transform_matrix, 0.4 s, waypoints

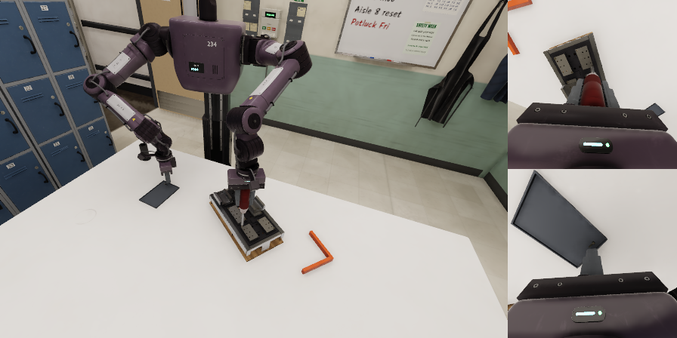R 357 -134 30, 0 0 -100, -89 -45 0, 0. L 602 240 204, 1 0 -100, 24 -97 0, 33. Base. Camera 1137 272 753, -79 -2 -61, -9 99 9
right matrix: 0.454 -0.891 0.000 0.357 -0.891 -0.454 -0.003 -0.134 0.002 0.001 -1.000 0.030; gripper: 0.000
left matrix: 0.970 0.243 0.007 0.602 0.243 -0.970 0.002 0.240 0.007 0.000 -1.000 0.204; gripper: 0.033
base: 0.000 0.000 0.000

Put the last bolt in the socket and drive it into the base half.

right matrix: 0.453 -0.891 0.002 0.359 -0.891 -0.453 -0.002 -0.136 0.003 -0.001 -1.000 0.020
left matrix: 0.970 0.243 0.006 0.602 0.243 -0.970 0.002 0.241 0.007 0.000 -1.000 0.201; gripper: 0.023
